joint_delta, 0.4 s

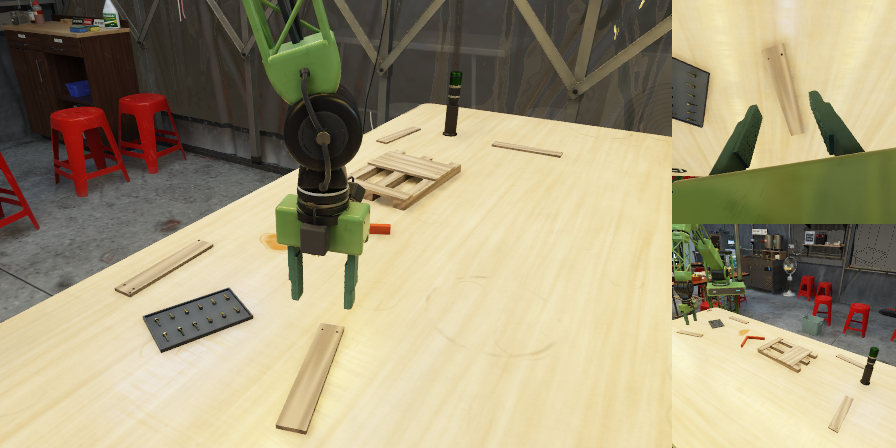R joints 17 44 119 0 17 107, 721 -205 101, -1 0 -100, 82 -57 -1, 62. Torso joints 688. Base. Camera 547 -751 506, 30 84 -45, 94 -33 0

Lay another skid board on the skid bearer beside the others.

R499519503500478496500
